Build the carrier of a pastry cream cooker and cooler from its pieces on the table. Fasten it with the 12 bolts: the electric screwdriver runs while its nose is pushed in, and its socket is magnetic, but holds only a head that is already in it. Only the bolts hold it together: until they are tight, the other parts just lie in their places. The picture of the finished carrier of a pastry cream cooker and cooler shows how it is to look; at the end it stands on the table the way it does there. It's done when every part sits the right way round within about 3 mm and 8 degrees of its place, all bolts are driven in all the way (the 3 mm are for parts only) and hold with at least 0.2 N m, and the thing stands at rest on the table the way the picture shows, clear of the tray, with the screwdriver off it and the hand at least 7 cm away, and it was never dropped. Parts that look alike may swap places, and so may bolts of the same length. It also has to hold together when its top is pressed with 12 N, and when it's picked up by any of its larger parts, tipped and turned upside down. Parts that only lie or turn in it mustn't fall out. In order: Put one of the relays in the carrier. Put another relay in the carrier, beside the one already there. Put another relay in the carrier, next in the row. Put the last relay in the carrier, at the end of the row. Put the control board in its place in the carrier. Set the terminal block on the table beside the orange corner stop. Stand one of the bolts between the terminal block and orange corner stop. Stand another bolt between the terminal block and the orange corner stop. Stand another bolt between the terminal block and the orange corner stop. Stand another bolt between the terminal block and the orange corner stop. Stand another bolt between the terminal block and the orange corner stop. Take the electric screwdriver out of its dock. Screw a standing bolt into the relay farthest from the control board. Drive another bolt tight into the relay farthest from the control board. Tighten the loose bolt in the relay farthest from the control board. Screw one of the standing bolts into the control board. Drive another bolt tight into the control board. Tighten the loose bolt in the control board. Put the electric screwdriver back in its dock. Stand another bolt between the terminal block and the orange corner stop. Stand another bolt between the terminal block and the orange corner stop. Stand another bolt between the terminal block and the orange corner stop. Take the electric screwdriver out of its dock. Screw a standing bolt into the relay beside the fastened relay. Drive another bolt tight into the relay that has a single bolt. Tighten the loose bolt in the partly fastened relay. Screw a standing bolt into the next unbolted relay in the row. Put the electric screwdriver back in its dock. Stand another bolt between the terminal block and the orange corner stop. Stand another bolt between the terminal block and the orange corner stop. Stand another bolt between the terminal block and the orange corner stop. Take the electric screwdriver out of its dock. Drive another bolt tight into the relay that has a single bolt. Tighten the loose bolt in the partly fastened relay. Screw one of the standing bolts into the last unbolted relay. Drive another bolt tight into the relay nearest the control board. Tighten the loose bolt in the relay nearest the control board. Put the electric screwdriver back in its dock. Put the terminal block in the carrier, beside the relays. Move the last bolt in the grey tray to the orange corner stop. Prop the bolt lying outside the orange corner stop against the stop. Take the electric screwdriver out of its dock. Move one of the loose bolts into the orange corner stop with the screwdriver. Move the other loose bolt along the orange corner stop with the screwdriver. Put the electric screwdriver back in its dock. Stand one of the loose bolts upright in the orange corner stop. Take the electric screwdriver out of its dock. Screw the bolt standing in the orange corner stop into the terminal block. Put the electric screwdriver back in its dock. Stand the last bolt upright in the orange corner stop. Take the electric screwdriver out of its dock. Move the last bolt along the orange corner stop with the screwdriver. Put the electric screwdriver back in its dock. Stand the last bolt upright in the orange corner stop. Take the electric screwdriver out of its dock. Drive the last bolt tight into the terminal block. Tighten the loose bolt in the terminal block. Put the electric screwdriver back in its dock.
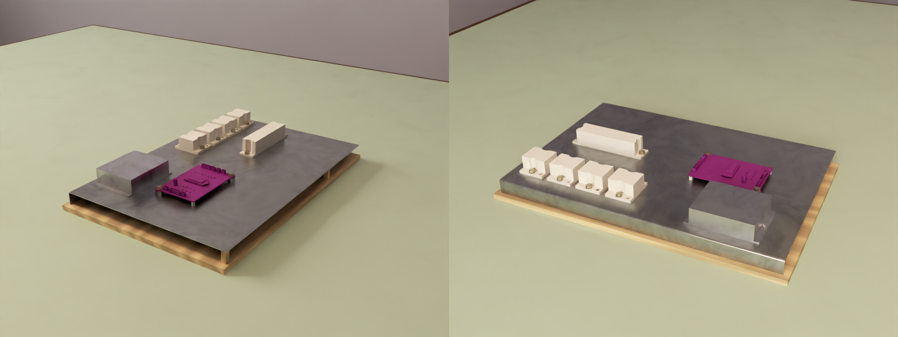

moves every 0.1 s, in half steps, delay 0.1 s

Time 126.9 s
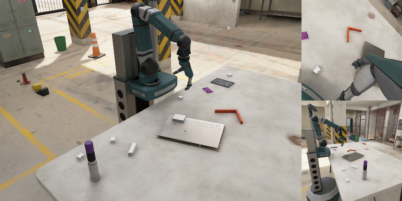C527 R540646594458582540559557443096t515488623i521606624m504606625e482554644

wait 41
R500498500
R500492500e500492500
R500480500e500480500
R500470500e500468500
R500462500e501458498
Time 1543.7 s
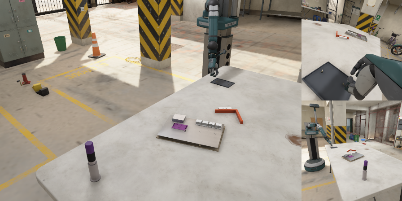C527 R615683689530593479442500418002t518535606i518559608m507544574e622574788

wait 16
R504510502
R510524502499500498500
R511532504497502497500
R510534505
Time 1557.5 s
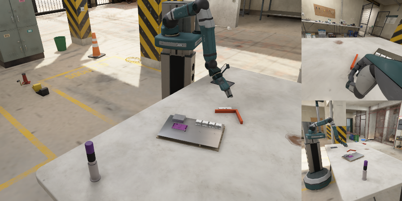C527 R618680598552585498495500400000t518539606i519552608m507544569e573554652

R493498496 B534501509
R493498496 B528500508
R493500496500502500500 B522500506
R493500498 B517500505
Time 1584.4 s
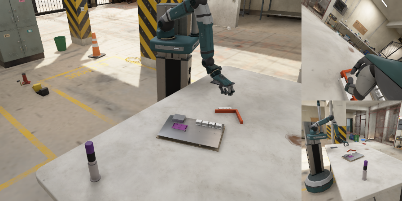C527 R610673595510598480561478424003t517534607i518560608m506544574e569543645

R506472523472456535500
R508470523470456535500
R507470525470456533500
R506470523470456533500
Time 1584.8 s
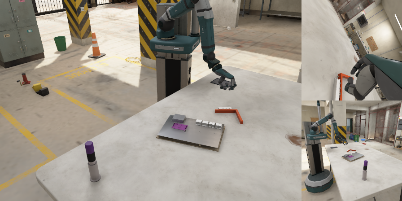C527 R611666599496591460587484454003t517534607i518560608m506544574e569537651

R504470524468456534500
R504472524468456534500
R504472522467458532500
R504474522467458532500
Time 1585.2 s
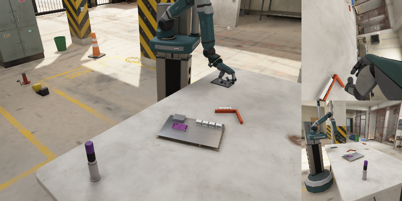C527 R612660603492579439599498484003t517534607i518560608m506544574e570533655

R502474522465458532500
R501474525465458532500
R500474523465458532500
R499474519463460533500
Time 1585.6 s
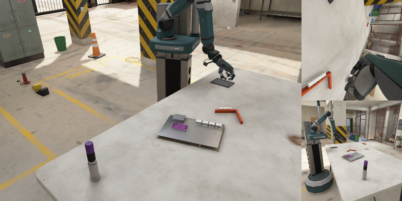C527 R612653607498559419597522513003t517534607i518560608m506544574e570529660

R499474519465460530500
R498474517466464528500
R498480515471470524500
R499486511480478518500
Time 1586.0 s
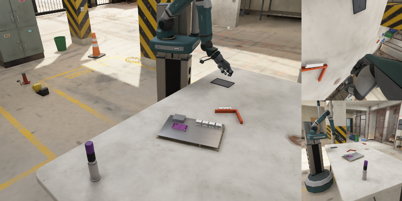C527 R613647611512537408583548530003t517534607i518560608m506544574e569525664

R500490506488488509500
R499496502495494504500
hold
hold
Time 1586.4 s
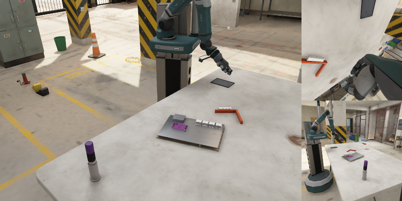C527 R613645612518530406576556533003t517534607i518560608m506544574e568524665

hold
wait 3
R499500498500500500500 B501500497
R492500494500502500500 B504500486
R477500484500506500500 B508500470
